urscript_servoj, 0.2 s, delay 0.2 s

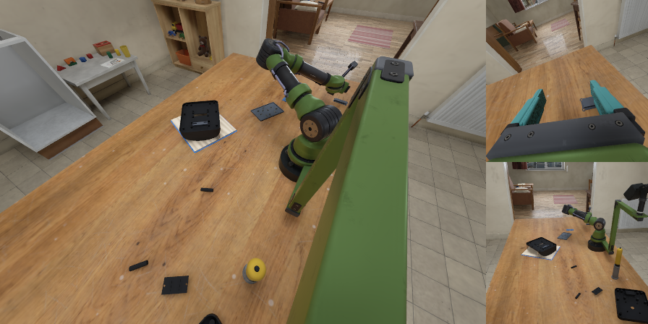R joints 28 74 -75 128 -3 -63 -75, -8 -519 90, -7 -91 -42, -98 13 -12, 86. Camera 16 436 537, 29 -51 -81, -87 -49 0
servoj([0.4935, 1.2846, -1.3016, 2.2302, -0.0462, -1.0916, -1.3146])
rq_move(22)

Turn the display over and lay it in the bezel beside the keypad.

servoj([0.6190, 1.4272, -1.2451, 2.2073, 0.1642, -1.2373, -1.4021])
